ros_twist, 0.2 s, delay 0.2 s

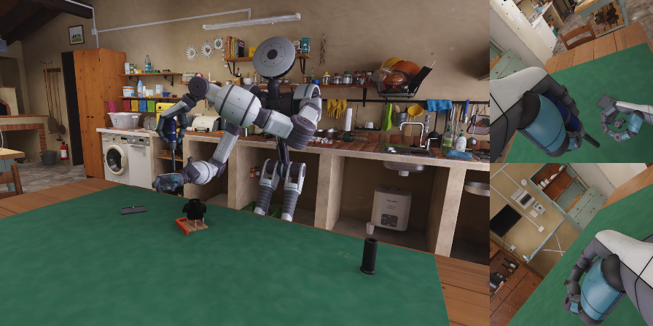R 759 -237 135, 76 62 -18, 63 -78 2, 0, tips 25 50 133, 27 68 135, 9 56 79. L 758 -180 372, 0 -4 -100, -43 90 -4, 27, tips 21 -34 153, 33 -80 155, 9 -81 154. Base. Camera 1669 665 531, -86 -46 -21, -48 88 2

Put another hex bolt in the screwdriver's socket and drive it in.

right_twist: {linear: {x: 0.004, y: 0.101, z: 0.062}, angular: {x: 0.44, y: -0.46, z: -0.12}}
right_gripper: {position: 0.000}
right_thumb: {thumb_x: 0.000, thumb_y: 0.000, thumb_z: 0.000}
right_index: {index_x: 0.000, index_y: 0.000, index_z: 0.000}
right_middle: {middle_x: 0.000, middle_y: 0.000, middle_z: 0.000}
left_twist: {linear: {x: 0.000, y: 0.000, z: 0.000}, angular: {x: 0.00, y: 0.00, z: 0.00}}
left_gripper: {position: 0.012}
left_thumb: {thumb_x: 0.000, thumb_y: 0.000, thumb_z: 0.000}
left_index: {index_x: 0.000, index_y: 0.000, index_z: 0.000}
left_middle: {middle_x: 0.000, middle_y: 0.000, middle_z: 0.000}
cmd_vel: {linear: {x: 0.000, y: 0.000}, angular: {z: 0.00}}
